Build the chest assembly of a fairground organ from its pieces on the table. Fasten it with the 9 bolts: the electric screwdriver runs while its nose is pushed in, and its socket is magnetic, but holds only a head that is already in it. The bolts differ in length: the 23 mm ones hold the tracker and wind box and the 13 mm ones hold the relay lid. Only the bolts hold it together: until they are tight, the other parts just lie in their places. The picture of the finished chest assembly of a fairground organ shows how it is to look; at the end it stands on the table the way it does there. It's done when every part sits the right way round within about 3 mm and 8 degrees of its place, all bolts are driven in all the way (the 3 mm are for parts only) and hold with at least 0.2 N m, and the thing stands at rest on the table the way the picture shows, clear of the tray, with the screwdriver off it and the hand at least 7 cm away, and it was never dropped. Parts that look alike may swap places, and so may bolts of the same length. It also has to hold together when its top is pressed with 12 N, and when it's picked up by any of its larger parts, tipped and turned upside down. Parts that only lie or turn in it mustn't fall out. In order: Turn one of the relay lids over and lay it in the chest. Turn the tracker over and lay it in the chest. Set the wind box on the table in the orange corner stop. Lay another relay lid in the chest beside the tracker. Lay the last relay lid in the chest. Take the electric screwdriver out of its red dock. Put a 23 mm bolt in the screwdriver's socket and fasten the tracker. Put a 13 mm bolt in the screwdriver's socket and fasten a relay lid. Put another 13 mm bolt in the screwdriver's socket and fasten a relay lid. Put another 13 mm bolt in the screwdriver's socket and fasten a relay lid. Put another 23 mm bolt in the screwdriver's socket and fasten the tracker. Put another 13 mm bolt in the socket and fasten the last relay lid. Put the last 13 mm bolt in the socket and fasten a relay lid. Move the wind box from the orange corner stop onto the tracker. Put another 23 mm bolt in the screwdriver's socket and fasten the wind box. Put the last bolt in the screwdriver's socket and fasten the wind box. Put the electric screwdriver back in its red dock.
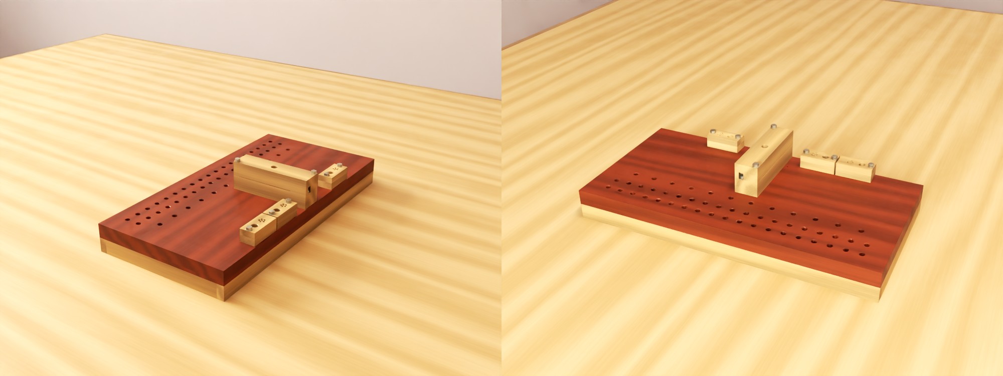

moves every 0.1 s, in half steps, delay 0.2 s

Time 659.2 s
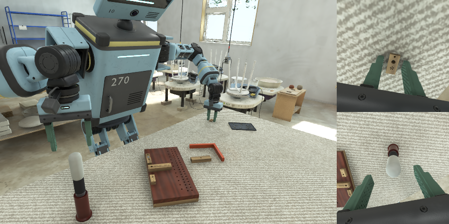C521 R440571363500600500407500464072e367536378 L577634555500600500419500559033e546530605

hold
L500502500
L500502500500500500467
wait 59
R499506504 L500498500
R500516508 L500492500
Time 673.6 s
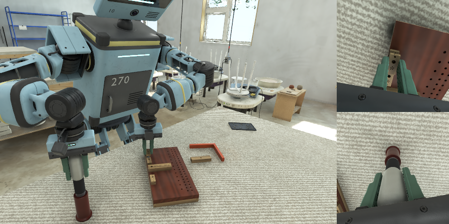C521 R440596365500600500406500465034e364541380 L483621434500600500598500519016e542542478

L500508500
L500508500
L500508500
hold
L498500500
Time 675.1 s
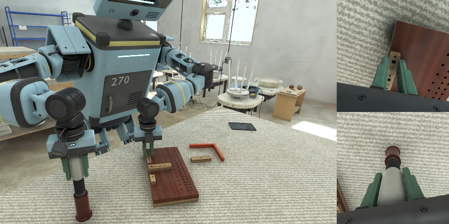C521 R440596365500600500406500465034e364541380 L483623434500600501598500520016e541544478

L500502502
L498500500
L498498498
L500500498
L500504500
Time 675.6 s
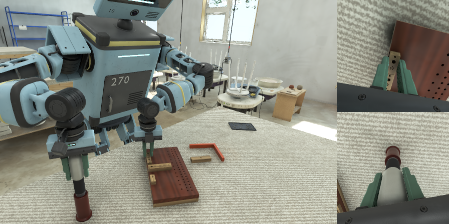C521 R440596365500600500406500465034e364541380 L483623434500600501598500520016e541544478

L500506500
hold
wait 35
L500504500500500500515
L500504500500500500513
hold
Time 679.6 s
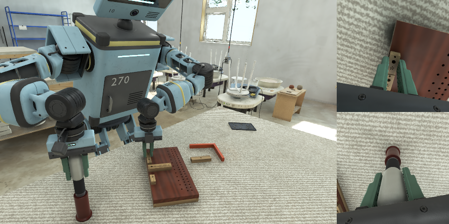C521 R440596365500600500406500465034e364541380 L483624434500600500598500520016e541544478

hold
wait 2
L500498500
L500492500
L500484500
L500472500
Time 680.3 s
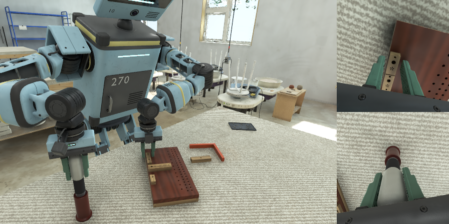C521 R440596365500600500406500465034e364541380 L483624434500600500598500520029e541544478

L505464503500500500540
L517460513500496500540e522468510
L532460528500490500540
L549464543500484500540
L564472555500480500531
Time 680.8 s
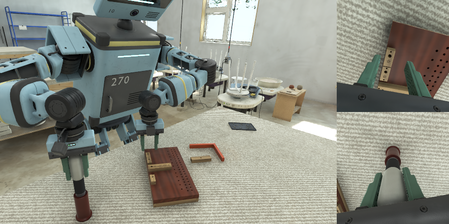C521 R440596365500600500406500465034e364541380 L486615436500600500598500522051e544539479

L573480561502478500500
L577484562502476500500
L580488564500474500500
L580492564500476500500
L580496564502476500500
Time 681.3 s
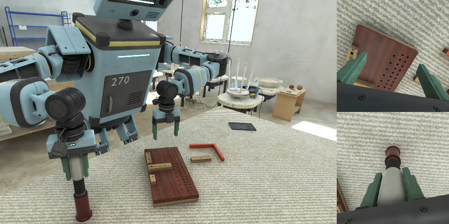C521 R440596365500600500406500465034e364541380 L504609451500600500591500541090e560533495

L582498565502476500500e542486600
L584500565502476500500
L584498565500474500500
L582496565500476500500
L584496565502476500500e509486610
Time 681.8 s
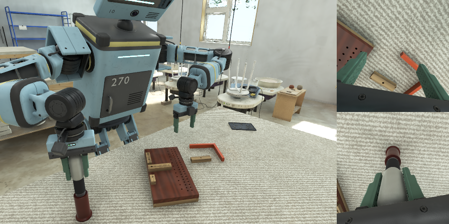C521 R440596365500600500406500465034e364542380 L526608469500600500579500561090e573530523

L582496563502476500500
L581496562500474500500
L580496564500474500500
L580494564502476498500
L580494564502476500500
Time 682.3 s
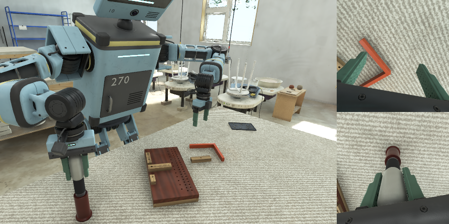C521 R440596365500600500406500465034e364541380 L548606487499600500563501578090e574528553

L579494562500476500500
L579492562500476500500
L578490564502476500500
L581488568502474498500
L579488568500474498500
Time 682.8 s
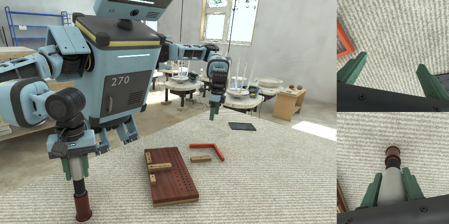C521 R440596365500600500406500465034e364541380 L571604506499600500542500591090e566528580

L579490568500476500500
L578492566500476500500
L580492564502476500500
L577492562502476500500
L570494558500478500500
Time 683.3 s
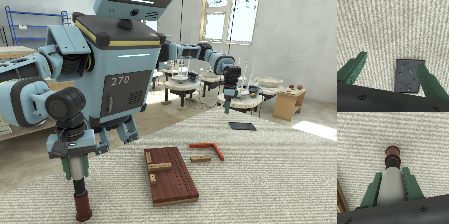C521 R440596365500600500406500465034e364541380 L591602523499600499521501598090e560528590

L560494547500482498500
L541496533502488498500
L524496520502492500500
L512498508
hold
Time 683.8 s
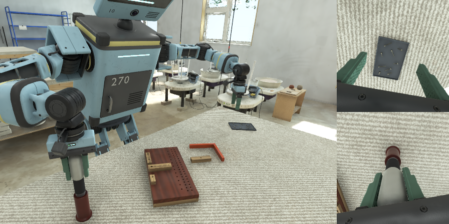C521 R440596365500600500406500465034e364541380 L606600536499600500505500600090e558528593

hold
hold
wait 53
L500502500500498500460
L504508501500492500460
L509522502500484500460
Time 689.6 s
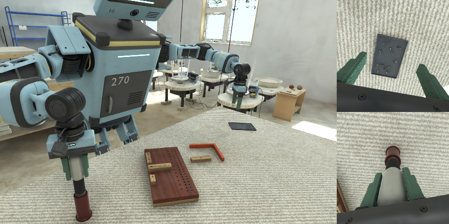C521 R440596365500600500406500465034e364541380 L607600536499600500504500600086e558528593

L515538501500474500460
L520552500500464500460
L527562501500456498466
L529564502500456498500
L527558505500458500500
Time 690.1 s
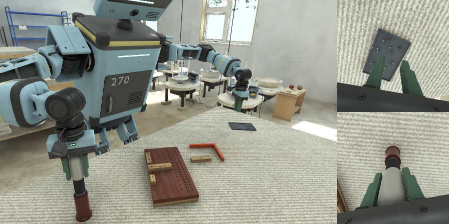C521 R440596365500600500406500465034e364541380 L611611536499600500476500597014e561529588

L521546504500466500500
L513530504500478498500
L507516503500488498500
hold
hold
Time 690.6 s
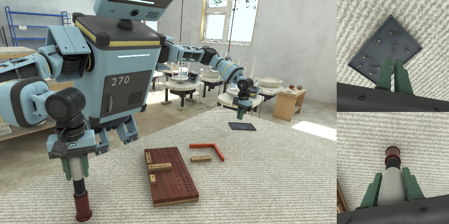C521 R440596365500600500406500465034e364541380 L616622537500600500452500588007e564532583

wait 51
L500502500
L498510498
L493520497
L491532496
L491542496
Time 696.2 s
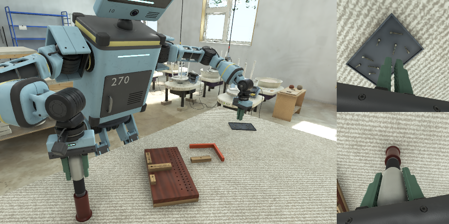C521 R440596365500600500406500465034e364541380 L616623537500600500451500587007e564533582

L493538497
L496528501
L500518500
L500510500
hold
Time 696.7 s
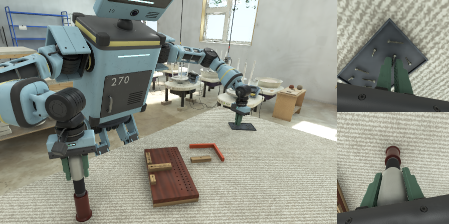C521 R440596365500600500406500465034e364541380 L615632537500600500451500587007e566536579

hold
L500504500500500500493
hold
hold
L500504500
hold
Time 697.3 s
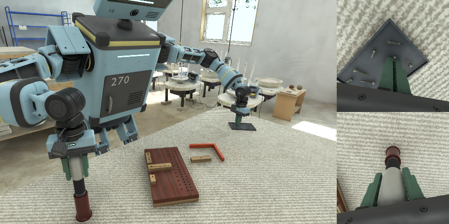C521 R440596365500600500406500465034e364541380 L615633537500600500451500587002e566536579

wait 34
L500500500
L500494500
L495478497498500502500
L490460492496500503500
R498498498 L478450480493498507500
R500494498 L462446465488496513500
